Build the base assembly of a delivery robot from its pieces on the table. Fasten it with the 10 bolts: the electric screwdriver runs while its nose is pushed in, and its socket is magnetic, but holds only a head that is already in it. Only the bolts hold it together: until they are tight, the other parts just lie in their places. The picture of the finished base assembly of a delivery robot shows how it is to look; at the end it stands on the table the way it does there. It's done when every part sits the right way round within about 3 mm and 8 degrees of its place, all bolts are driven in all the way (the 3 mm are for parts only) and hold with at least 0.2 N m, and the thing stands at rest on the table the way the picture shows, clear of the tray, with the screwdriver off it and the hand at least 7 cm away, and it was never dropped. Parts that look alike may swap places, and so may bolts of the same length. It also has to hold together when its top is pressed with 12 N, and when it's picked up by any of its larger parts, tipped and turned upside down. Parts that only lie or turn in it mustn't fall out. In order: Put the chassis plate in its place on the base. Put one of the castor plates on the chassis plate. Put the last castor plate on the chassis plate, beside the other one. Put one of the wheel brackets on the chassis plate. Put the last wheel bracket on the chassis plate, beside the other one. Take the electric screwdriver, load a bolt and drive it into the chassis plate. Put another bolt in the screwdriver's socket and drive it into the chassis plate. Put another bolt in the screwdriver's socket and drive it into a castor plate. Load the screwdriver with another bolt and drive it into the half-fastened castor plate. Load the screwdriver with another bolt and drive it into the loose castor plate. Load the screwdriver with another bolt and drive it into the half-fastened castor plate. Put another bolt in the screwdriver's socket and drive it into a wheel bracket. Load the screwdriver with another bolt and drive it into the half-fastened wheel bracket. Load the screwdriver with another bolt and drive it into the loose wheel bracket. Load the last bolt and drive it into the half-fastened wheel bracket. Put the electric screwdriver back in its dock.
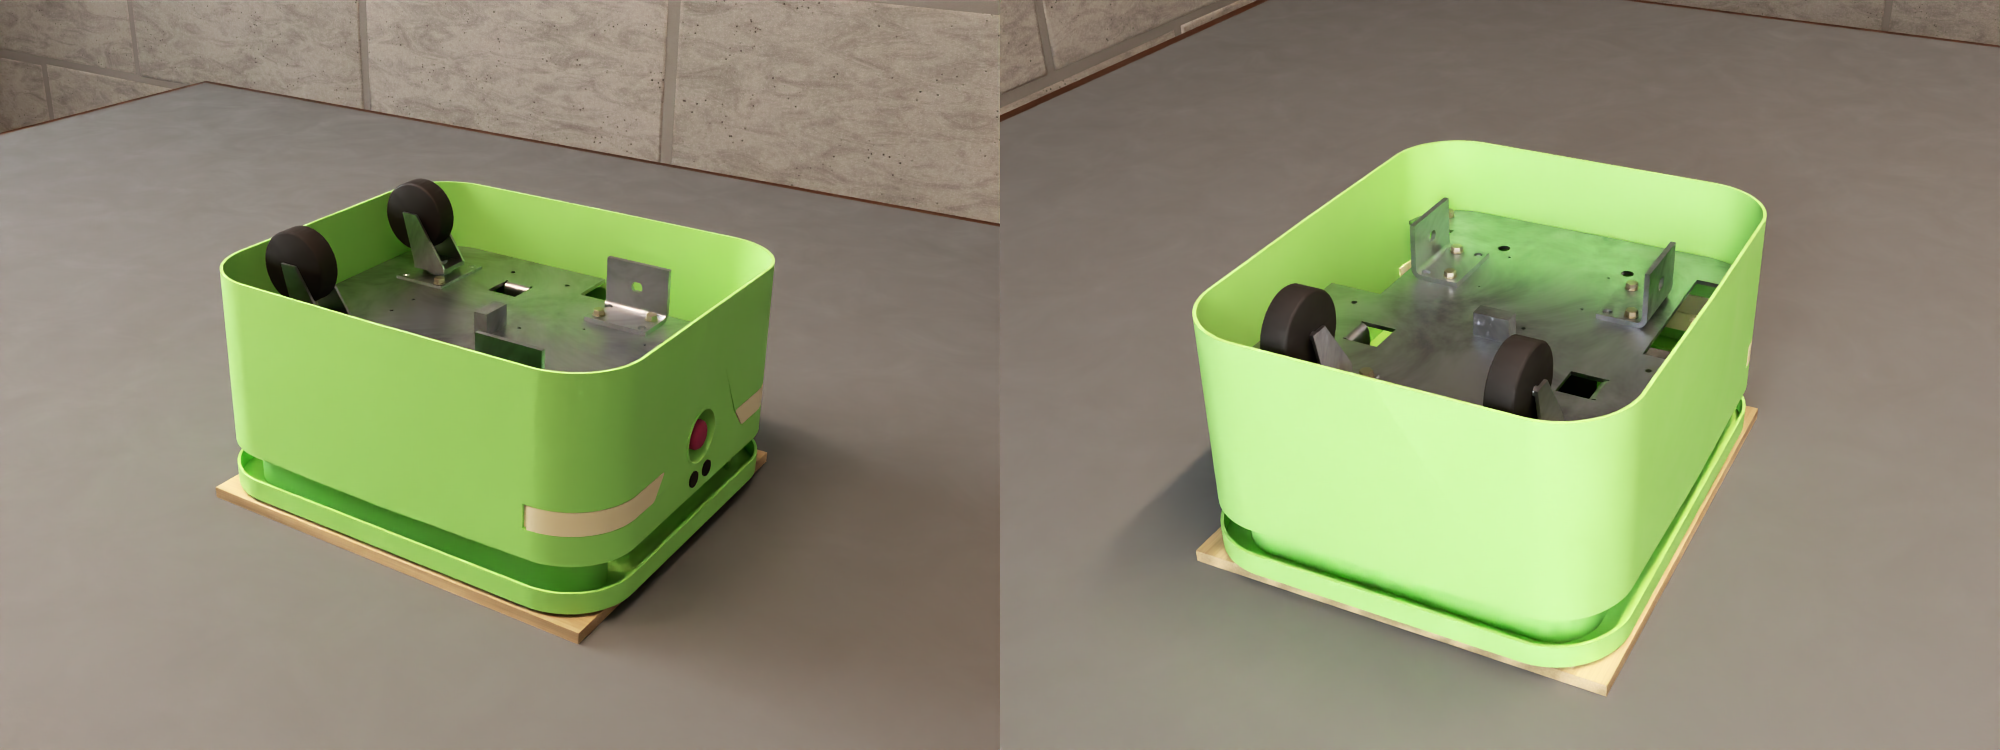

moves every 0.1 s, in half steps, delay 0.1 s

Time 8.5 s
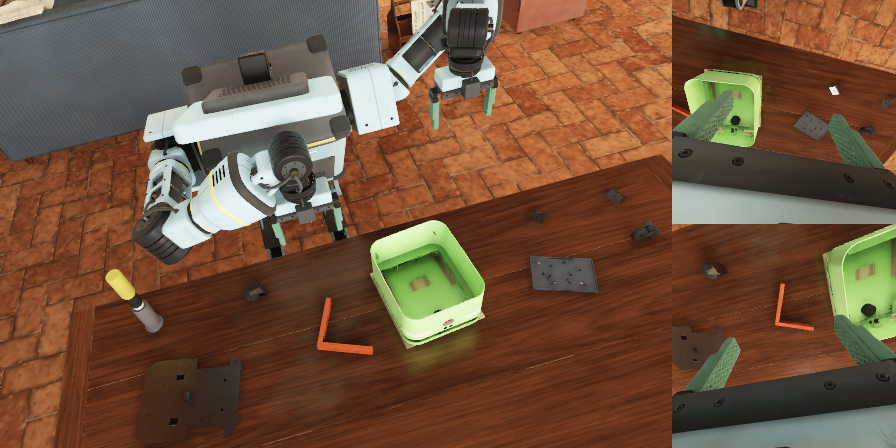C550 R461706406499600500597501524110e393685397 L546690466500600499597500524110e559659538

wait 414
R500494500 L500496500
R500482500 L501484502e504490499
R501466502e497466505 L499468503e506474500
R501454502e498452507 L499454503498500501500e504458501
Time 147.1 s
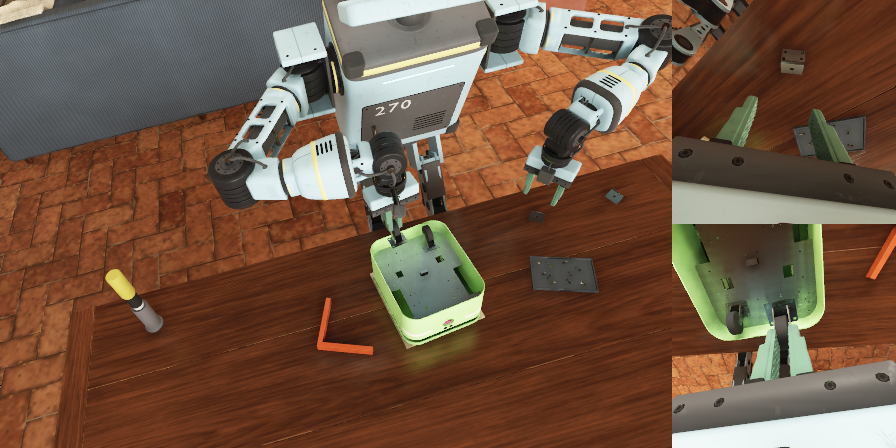C550 R503732427501600499407501464012e426681426 L598753460494600500583505444060e660683507

R497556499 L512552517501492496500
R502542499 L504542507
R502526499 L501526502
R500512500
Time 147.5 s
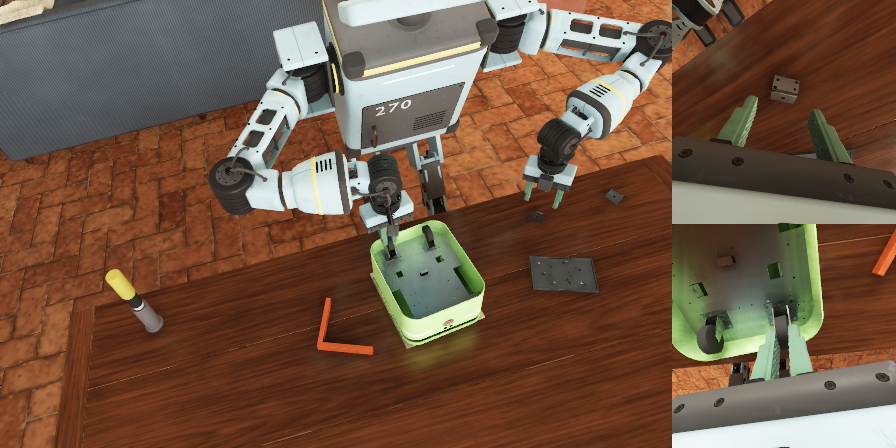C550 R501744427500600500406500465012e424687427 L601764465500600500588500452060e660687509

R500502500
hold
hold
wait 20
R500504500501500502500
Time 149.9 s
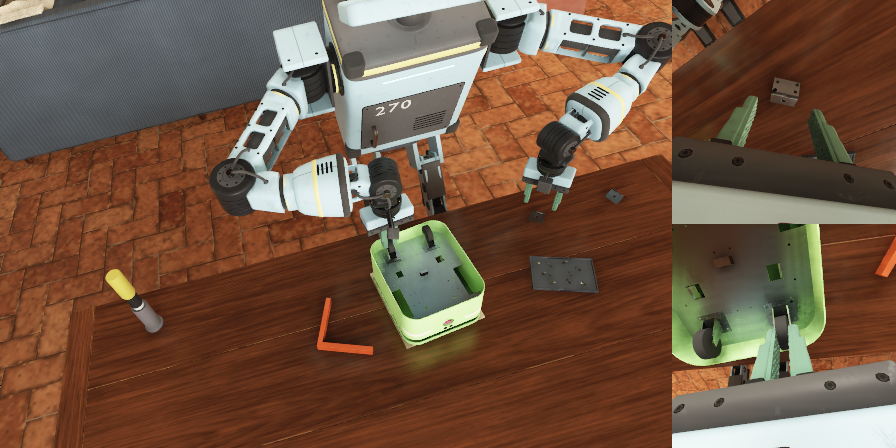C550 R501746426501600500406501465012e424688427 L601766465499600500588501452060e660688509

R502508499
R502510499501500502500
R500508500
R500506500
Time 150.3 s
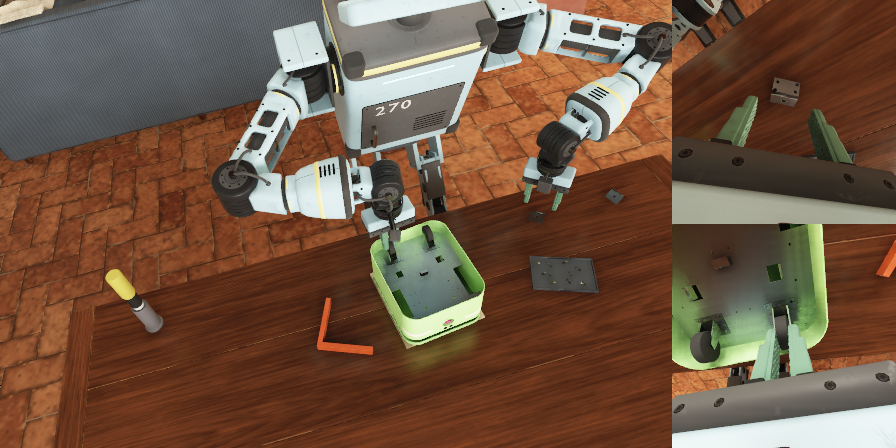C550 R501747426499600500406499465012e425689427 L601766465499600500588501452060e660688509

R500506500
R500506500
hold
hold
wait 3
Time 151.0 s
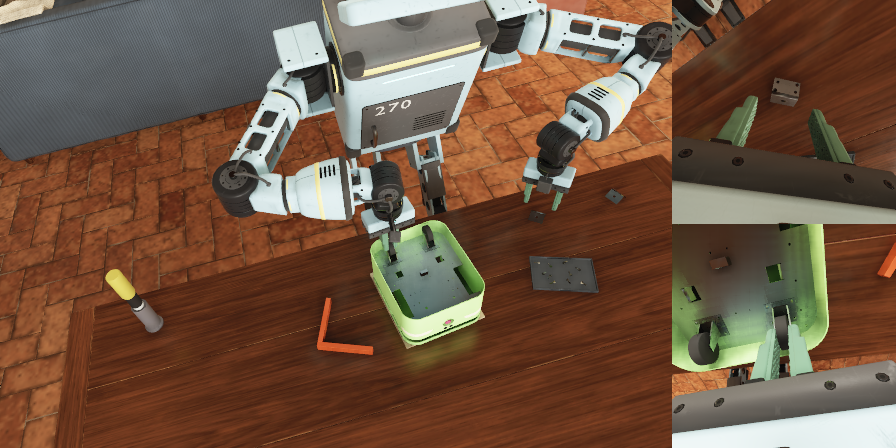C550 R501748426499600500406500465012e425689427 L601766465499600500588500452060e660688509

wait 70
R500504500500500500515 L500506500500500500497
R500504500500500500510 L502520499
R500496500 L502532499e497506490
R498476501e499480498 L501538502
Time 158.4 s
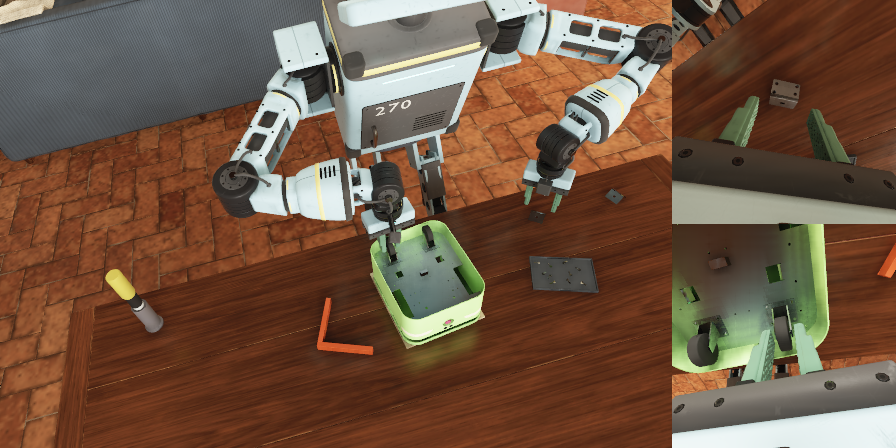C550 R501748426499600500406499465022e425689427 L601769465499600500588501452057e660689509

R498452501 L502536499499498498497
R502428499 L500534500
R514418498503498495500 L501528502500500500500
R542416493510492480500 L500514500
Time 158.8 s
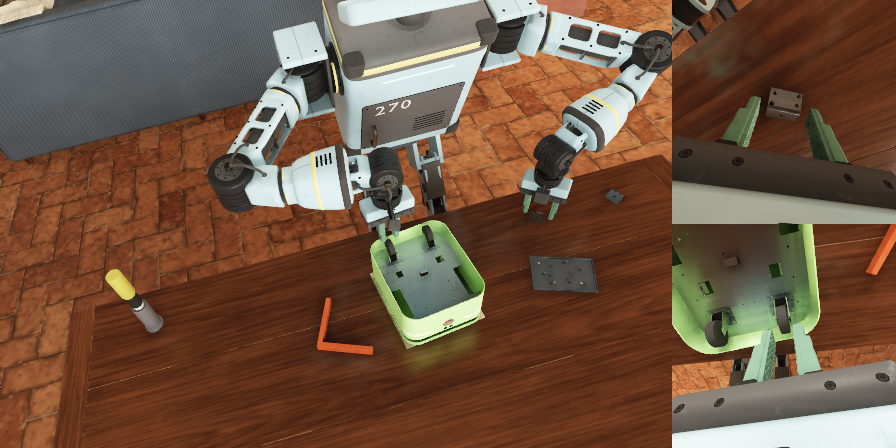C550 R502736426500600500406500465022e424684427 L602776465500600500588500453054e659691507

R566426489519486467500 L500506500500500500460
R583444483523482455500 L500502500500500500460
R592458480524482446500 L500500500500500500460
R594464480523482442500e518536496
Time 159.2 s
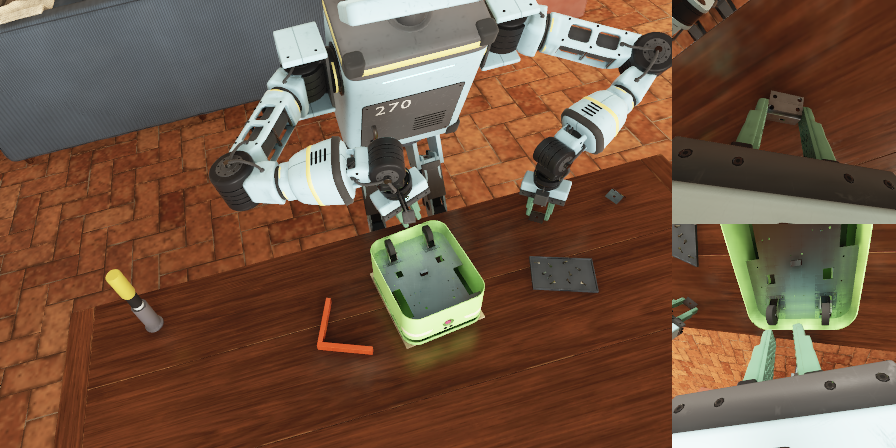C550 R517721424526595516415531457022e427682425 L602778465500600500588500452036e658692507

R594464478521482443500
R596464477517484444500
R594470480515488451505
R584484487510492465500
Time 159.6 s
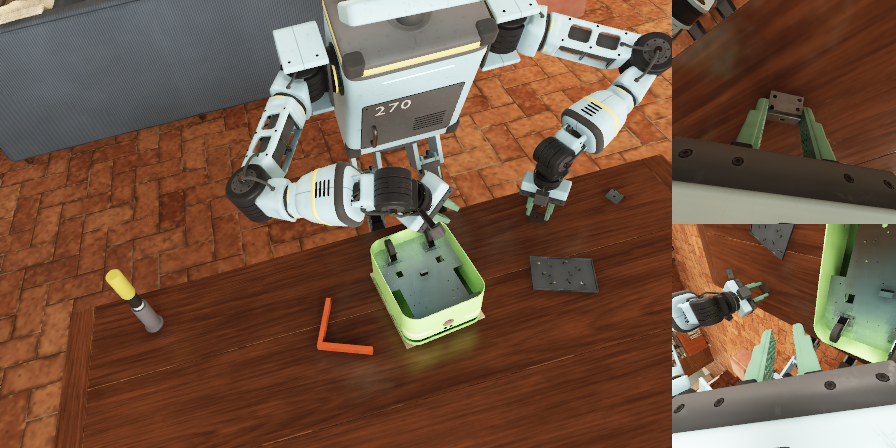C550 R538713419559573535442568456022e433690424 L602778465500600500588500453036e659692507

R566500497505496482500e546518491
R547512508502500493497
R528516510
R513512506
